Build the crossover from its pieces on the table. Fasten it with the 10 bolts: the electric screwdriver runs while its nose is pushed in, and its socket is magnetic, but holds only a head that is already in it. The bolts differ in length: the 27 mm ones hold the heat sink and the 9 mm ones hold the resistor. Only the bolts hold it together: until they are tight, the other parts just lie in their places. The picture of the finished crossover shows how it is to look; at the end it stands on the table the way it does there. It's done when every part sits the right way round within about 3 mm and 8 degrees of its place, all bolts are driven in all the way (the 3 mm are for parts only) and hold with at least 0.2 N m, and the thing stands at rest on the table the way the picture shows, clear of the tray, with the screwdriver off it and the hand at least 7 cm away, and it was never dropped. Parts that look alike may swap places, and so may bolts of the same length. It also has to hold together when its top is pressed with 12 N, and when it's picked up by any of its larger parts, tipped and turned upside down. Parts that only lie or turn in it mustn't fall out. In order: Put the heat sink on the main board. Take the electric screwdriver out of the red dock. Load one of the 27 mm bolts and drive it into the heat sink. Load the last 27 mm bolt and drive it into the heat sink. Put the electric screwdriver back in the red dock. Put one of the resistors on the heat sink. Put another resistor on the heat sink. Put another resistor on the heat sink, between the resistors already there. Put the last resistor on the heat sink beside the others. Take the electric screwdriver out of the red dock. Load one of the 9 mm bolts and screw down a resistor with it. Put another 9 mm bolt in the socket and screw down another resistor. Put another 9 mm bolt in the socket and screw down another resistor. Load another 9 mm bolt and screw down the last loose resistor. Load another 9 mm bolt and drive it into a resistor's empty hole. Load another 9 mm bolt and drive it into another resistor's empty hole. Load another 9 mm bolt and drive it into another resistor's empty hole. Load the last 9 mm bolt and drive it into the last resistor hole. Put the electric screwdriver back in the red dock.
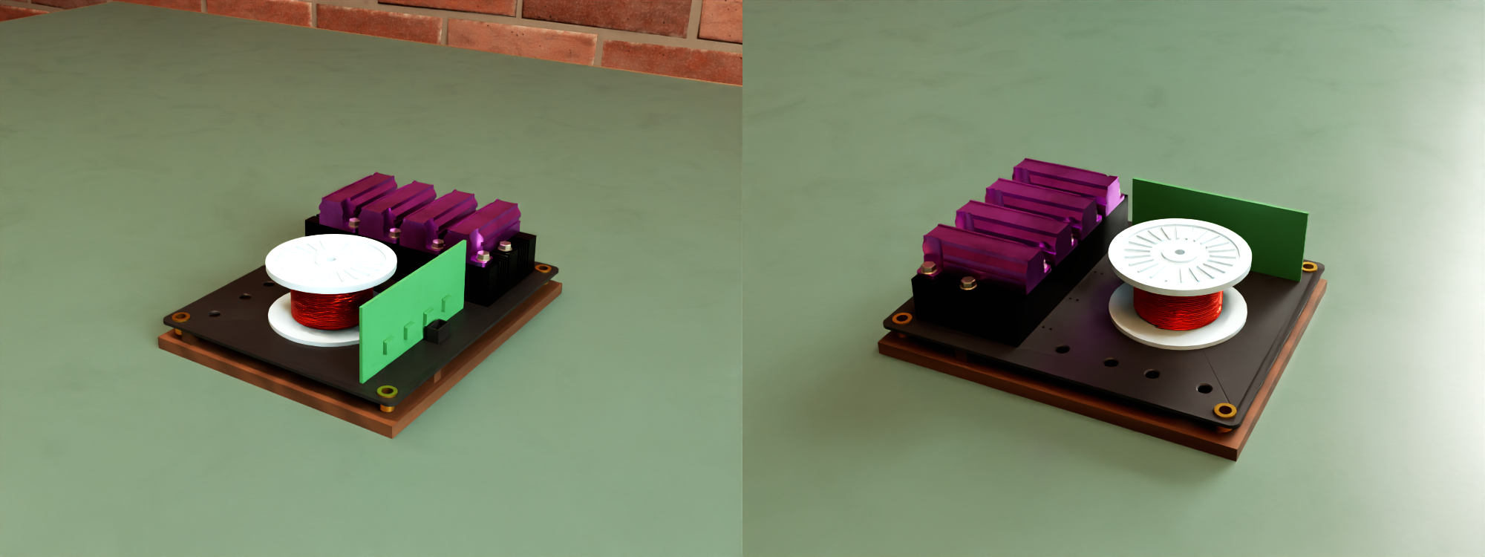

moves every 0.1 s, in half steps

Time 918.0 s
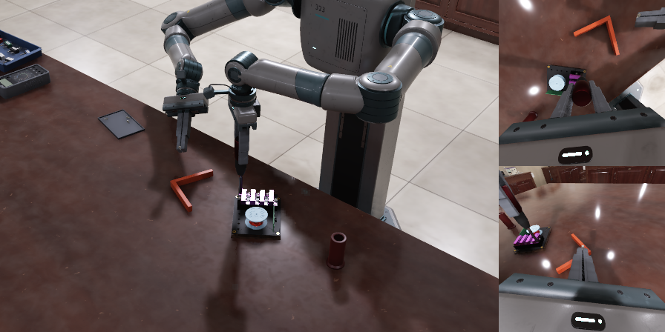C537 R456785646498547412403522514001e442756789 L497767614500600500477500597038e575697579

R571496487484462528500 L502508501
R570496489485464526500
R567496492487468523500 L503508499
R556498495487472518500 L503508499
R540498498492480514500
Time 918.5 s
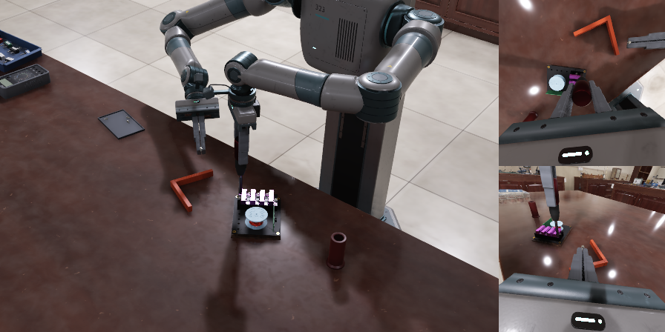C537 R470784644513538409401504488001e441754788 L497767614500600500477500597038e575697580

R526498499495486509500
R516498500
hold
hold
hold
R503500499499500502500
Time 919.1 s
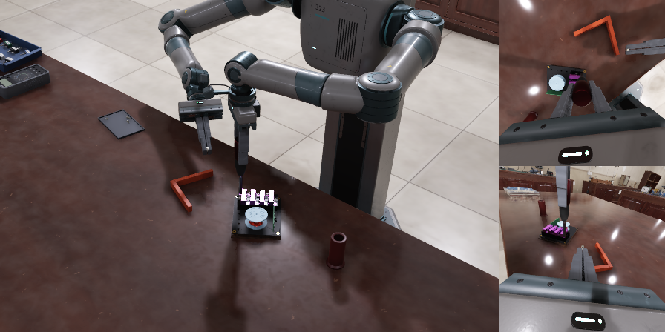C537 R473784644517537409402500481001e440753787 L497767614500600500477500597038e575697580

hold
hold
hold
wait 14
L503508499500496500500
L503508499500492500500
